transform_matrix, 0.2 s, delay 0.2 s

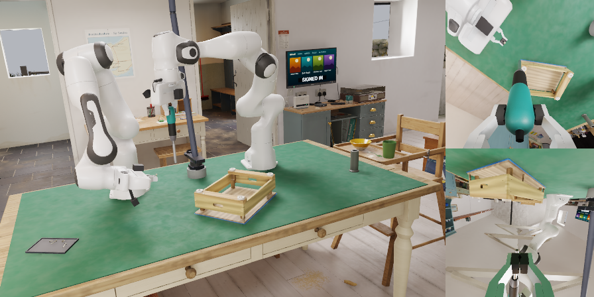R 388 -306 169, 0 98 -22, -100 -2 -9, 2. L 388 -212 423, 1 0 -100, -70 71 -1, 35. Camera 1746 -580 650, -89 37 -27, 40 91 -6
right matrix: 0.089 -0.996 -0.002 0.388 -0.215 -0.021 0.976 -0.306 -0.973 -0.086 -0.216 0.169; gripper: 0.002
left matrix: -0.710 -0.704 0.008 0.388 -0.704 0.710 0.000 -0.212 -0.005 -0.006 -1.000 0.423; gripper: 0.035

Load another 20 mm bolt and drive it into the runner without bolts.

right matrix: -0.002 -1.000 0.000 0.389 -0.095 0.000 0.995 -0.231 -0.995 0.002 -0.095 0.178; gripper: 0.000
left matrix: -0.710 -0.704 0.007 0.388 -0.704 0.710 0.000 -0.212 -0.005 -0.005 -1.000 0.424; gripper: 0.025
